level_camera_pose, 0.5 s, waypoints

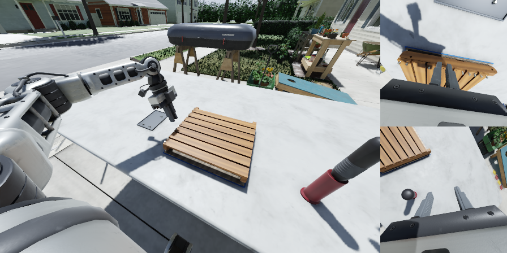R 428 107 197, 3 79 62, 66 -48 58, 52. L -72 325 444, 33 93 -14, 46 -3 89, 11. Base. Head 28 40. Camera 407, 0 64 76, 100 0 0
R607527299503579562566452558052 L482581361533593486546497589011 B500500500 E500500

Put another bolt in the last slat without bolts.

L475586374482597516552495586011 E499500
